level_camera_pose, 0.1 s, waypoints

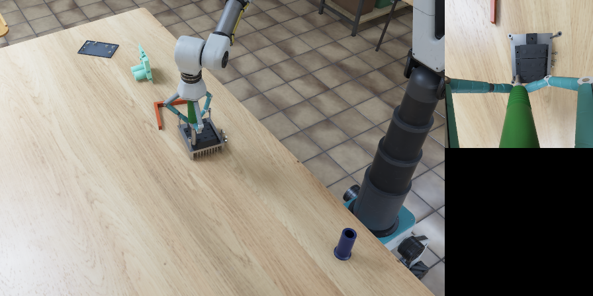R -78 1016 1067, 0 100 2, 98 1 -18, 21, tips 0 -17 165, 15 9 165, -14 9 165. Base. Camera 1141, 1 72 69, 100 -1 0
R481754517500600502598501482021t500500500i500500500m500500500 B500500500

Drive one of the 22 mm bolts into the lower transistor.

R480755517500600502598501482006t500517490i479484483m515490491
